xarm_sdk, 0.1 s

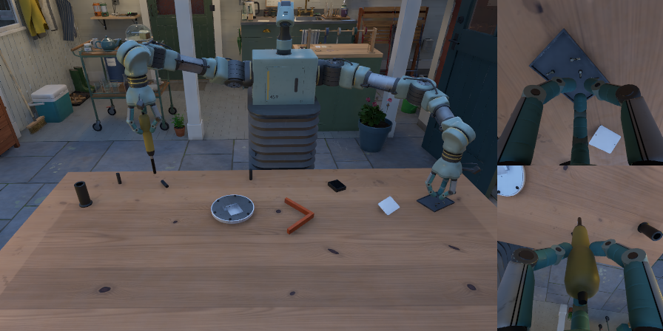R 485 -500 1072, 0 0 -100, -26 -97 0, 25, tips 0 -20 145, 19 11 145, -17 10 146. L 515 541 808, 0 0 -100, 96 29 0, 13, tips 0 15 147, 13 -7 146, -13 -7 146. Base. Camera 1535 -150 1545, -86 -1 -51, 0 100 -1
right.set_servo_cartesian([485.1, -499.6, 1071.7, 179.8, 0.1, -14.8])
right.set_gripper_position(150)
right.move_thumb(0.0, -19.6, 145.2)
right.move_index(19.0, 11.1, 145.2)
right.move_middle(-17.2, 10.1, 145.5)
left.set_servo_cartesian([515.5, 541.1, 807.9, -179.8, -0.1, 106.7])
left.set_gripper_position(79)
left.move_thumb(0.0, 14.8, 146.7)
left.move_index(12.7, -7.1, 146.4)
left.move_middle(-12.6, -7.0, 146.4)
base.move(0.0, 0.0, 0.0)

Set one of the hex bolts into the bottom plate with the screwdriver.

right.set_servo_cartesian([484.9, -499.4, 1072.8, 179.8, 0.1, -14.8])
right.set_gripper_position(61)
right.move_thumb(1.0, 9.3, 127.2)
right.move_index(-15.1, -11.9, 117.2)
right.move_middle(14.6, -9.2, 121.5)
left.set_gripper_position(81)
left.move_thumb(0.0, 14.7, 146.7)
left.move_index(12.9, -7.3, 146.6)
left.move_middle(-12.8, -7.3, 146.5)
base.move(0.0, -0.1, 0.0)
